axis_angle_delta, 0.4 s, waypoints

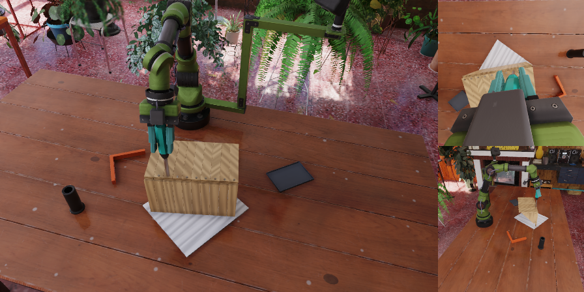R 492 97 308, 34 8 -94, 20 -98 -1, 32. Camera 1028 377 887, -70 -17 -70, -25 97 2

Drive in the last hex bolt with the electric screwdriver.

position: 0.0 0.0 -0.5; rotation: -0.12 0.94 0.33 0.2; gripper: 0.0
